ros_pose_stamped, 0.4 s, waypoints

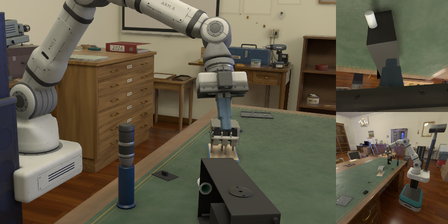R -57 -647 218, -42 -28 -86, 49 -87 4, 0. Base. Camera -927 -876 461, 89 38 -24, 40 -92 3
pose: {position: {x: -0.0573, y: -0.6474, z: 0.2180}, orientation: {x: 0.936, y: 0.237, z: -0.247, w: 0.086}}
gripper: {position: 0.0000}
base: {forward: 0.0000, left: 0.0000, turn_left: 0.000}

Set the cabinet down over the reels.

pose: {position: {x: -0.0679, y: -0.6533, z: 0.2185}, orientation: {x: 0.936, y: 0.237, z: -0.247, w: 0.086}}
gripper: {position: 0.0003}
base: {forward: -0.0001, left: 0.0000, turn_left: 0.000}
